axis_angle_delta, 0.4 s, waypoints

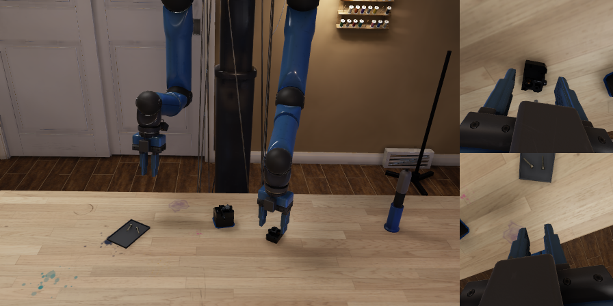R 435 -290 150, 20 -3 -98, -24 -97 -2, 25. L 586 101 57, 1 1 -100, -52 -85 -1, 61. Base. Camera 1633 -74 877, -88 3 -48, 2 100 3

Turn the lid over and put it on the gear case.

right position: -0.2 -1.2 0.2; rotation: -0.58 -0.15 0.80 1.9
left position: 0.0 0.0 -0.8; rotation: -0.29 -0.84 0.46 0.4; gripper: 5.9
base: 0.1 -0.1 0.0
